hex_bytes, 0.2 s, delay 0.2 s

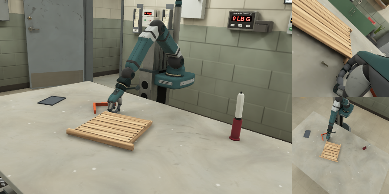R -141 506 1304, 1 100 -3, -64 -2 -77, 0, tips 18 40 105, 19 53 107, 7 44 67. Base. Camera 501, 2 29 96, 100 -6 0

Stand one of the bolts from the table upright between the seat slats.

8057F97B2800800800FFF80680E7FC7FE7F380180180D7F5800800800
